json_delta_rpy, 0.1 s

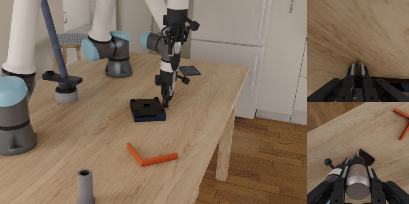R 504 -19 299, 0 -1 -100, -40 -92 1, 37. L 437 98 26, -7 0 -100, 56 -83 -4, 10. Camera 890 -1310 658, -31 86 -39, 94 35 2

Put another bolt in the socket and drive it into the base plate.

{"right": {"grip": 0.32}}
